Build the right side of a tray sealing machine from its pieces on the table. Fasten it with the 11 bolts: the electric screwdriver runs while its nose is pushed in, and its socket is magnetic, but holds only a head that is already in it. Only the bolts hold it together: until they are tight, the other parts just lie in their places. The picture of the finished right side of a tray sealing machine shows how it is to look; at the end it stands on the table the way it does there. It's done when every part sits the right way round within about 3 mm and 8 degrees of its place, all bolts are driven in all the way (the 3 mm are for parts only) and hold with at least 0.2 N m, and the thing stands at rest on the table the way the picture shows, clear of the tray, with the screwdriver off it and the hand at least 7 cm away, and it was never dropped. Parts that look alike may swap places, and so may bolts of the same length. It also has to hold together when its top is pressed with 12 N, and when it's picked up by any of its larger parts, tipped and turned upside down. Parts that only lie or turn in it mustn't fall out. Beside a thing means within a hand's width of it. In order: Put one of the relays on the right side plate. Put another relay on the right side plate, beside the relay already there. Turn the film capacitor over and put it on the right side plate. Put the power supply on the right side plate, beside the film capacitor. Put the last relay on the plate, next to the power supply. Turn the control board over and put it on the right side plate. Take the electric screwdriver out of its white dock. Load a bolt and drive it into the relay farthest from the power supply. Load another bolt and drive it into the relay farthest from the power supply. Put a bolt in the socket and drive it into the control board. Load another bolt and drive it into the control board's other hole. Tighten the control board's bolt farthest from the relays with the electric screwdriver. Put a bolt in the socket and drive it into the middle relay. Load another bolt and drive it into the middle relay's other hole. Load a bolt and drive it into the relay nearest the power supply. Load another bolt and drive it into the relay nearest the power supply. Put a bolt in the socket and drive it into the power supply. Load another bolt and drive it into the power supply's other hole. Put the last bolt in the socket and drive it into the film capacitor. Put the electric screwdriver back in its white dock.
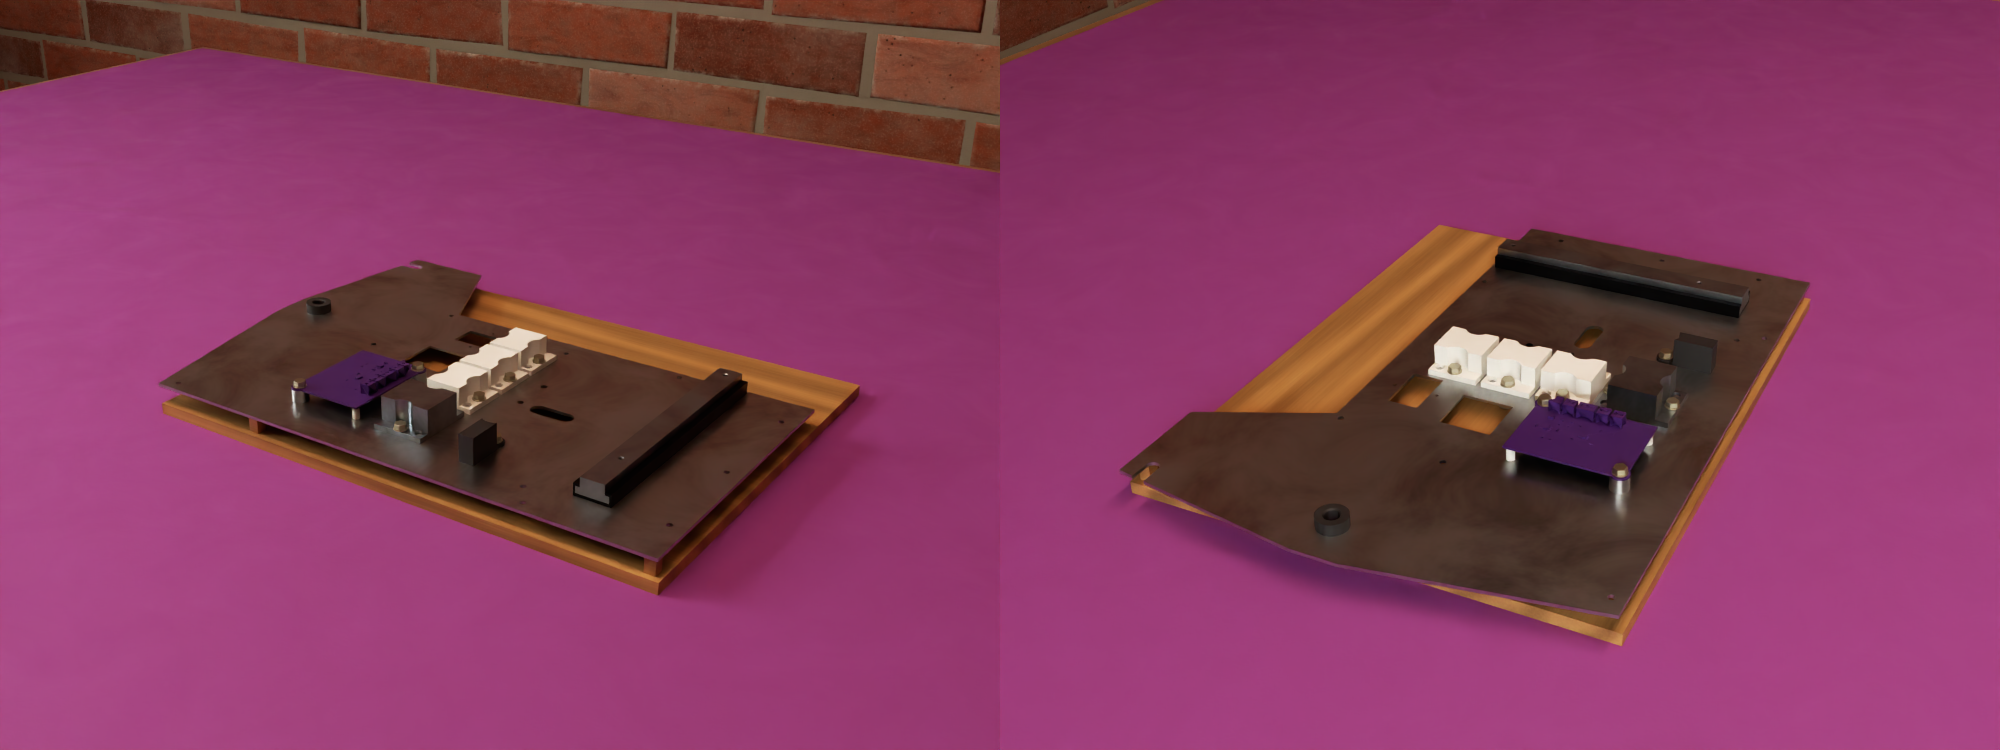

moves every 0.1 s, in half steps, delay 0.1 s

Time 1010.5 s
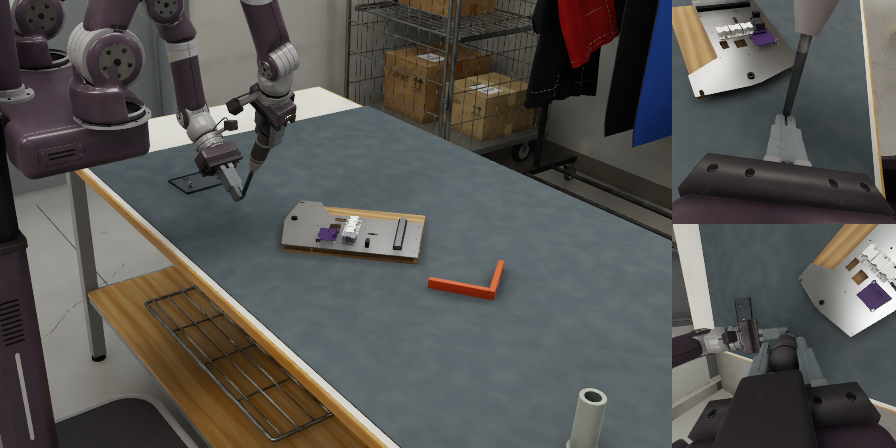C527 R466655657487585551567546441036e449543611 L449698672552566445428499431002e404593695

R497498499
hold
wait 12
R499496498
R502488495
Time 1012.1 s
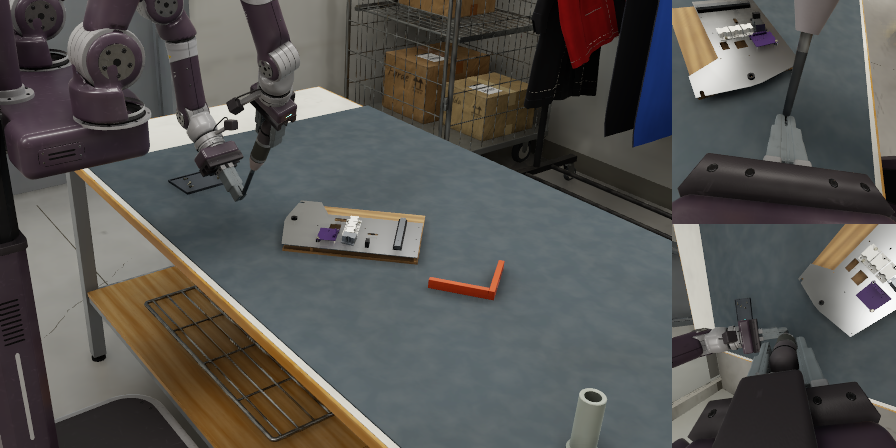C527 R466654657487585552567546441036e449543610 L449698672552566445428499431002e404593695

R504480494 L499496498497500497500
R508476494 L499498498496500495500
R509478496 L498498496495500494500
R507482497 L501500497496500495500
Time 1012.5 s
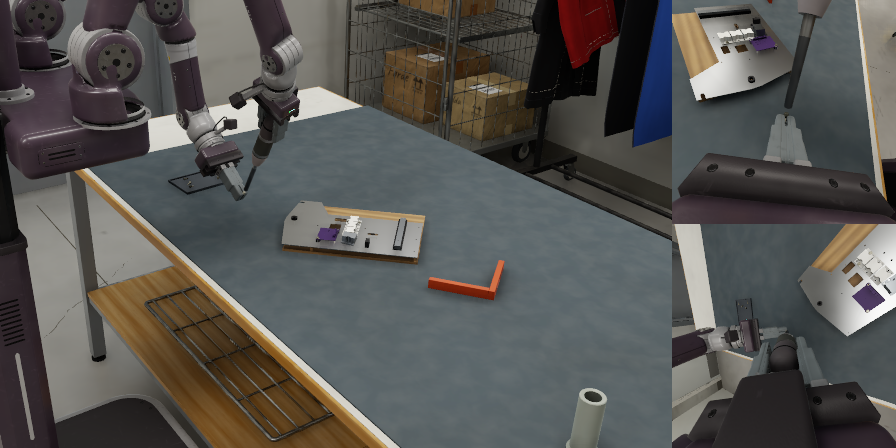C527 R468651656487585551567546441036e448541609 L450697671553563443428500431002e404594695

R504486498 L501500497497500497500
hold
R497496499
hold
hold
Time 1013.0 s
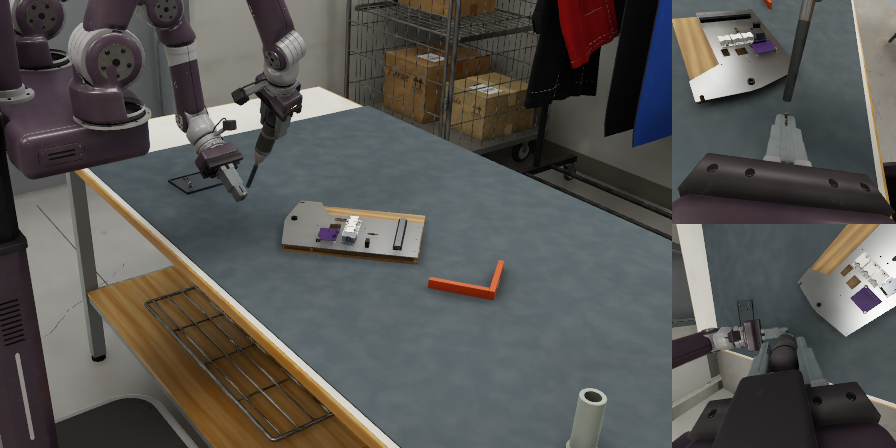C527 R469649655487585551567546441036e448540608 L450697671555561442428499431002e404595696

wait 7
R497498499
R493504499
R488510499
R489512501
R493510503
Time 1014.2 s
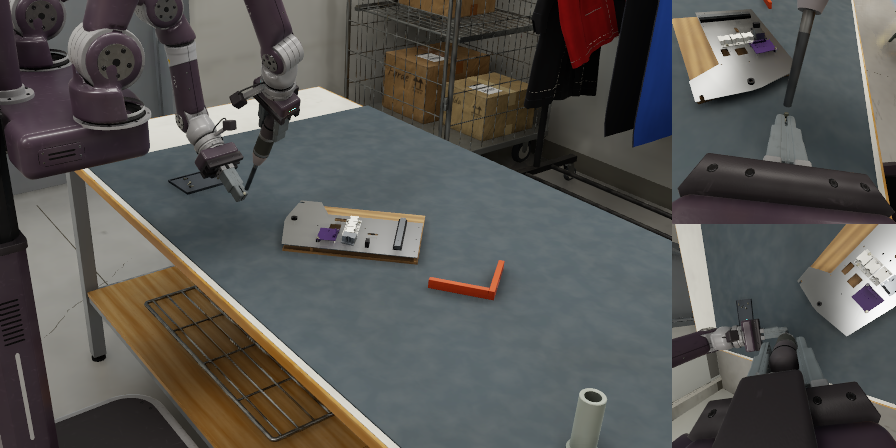C527 R468652656487585551567546441036e448541609 L450697671555561442428499431002e404595696

R495506503
R496502502
R497500499
R497500499
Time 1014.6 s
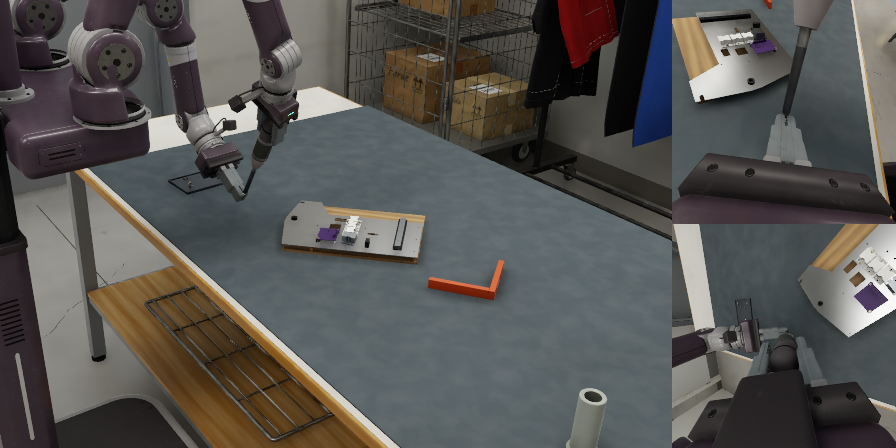C527 R467654656487585551567546441036e449543610 L450697671555561442428499431002e404595696

hold
hold
R497496499
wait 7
R496498500
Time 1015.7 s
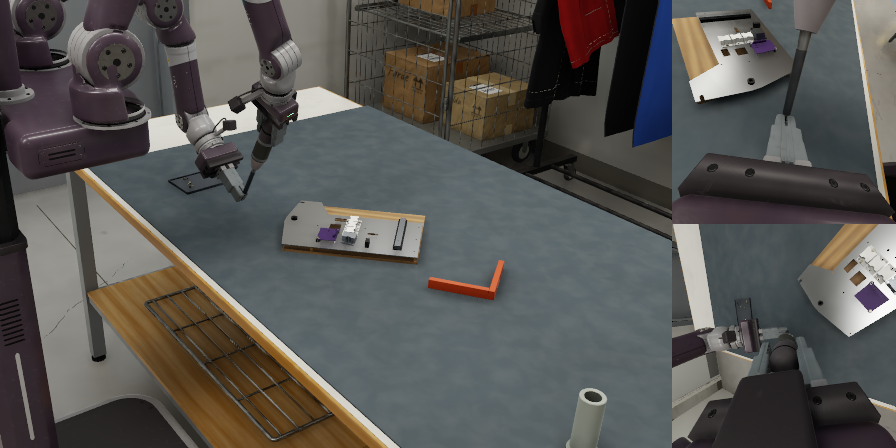C527 R467654656487585551567546441036e449543610 L450697671555561442428499431002e404595696

R495500503
R495502503
R495504503
R495504504
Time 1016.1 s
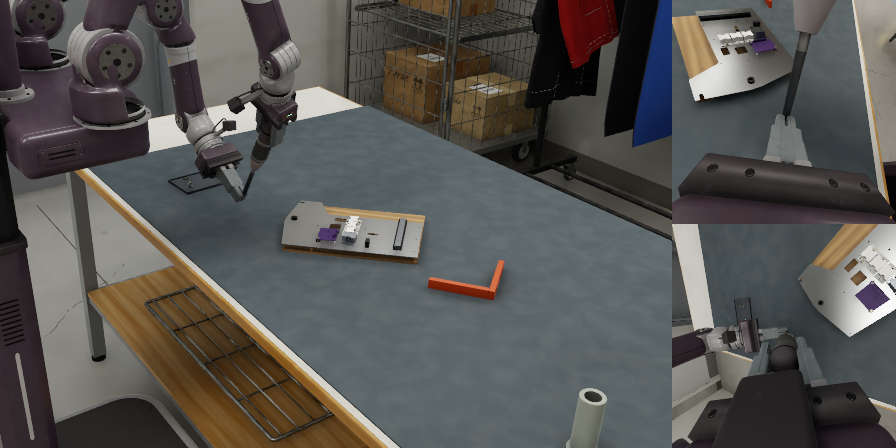C527 R467654657487585551567546441036e449543611 L450698671554561442428499431002e404596696

L499494498
R496502500
hold
hold
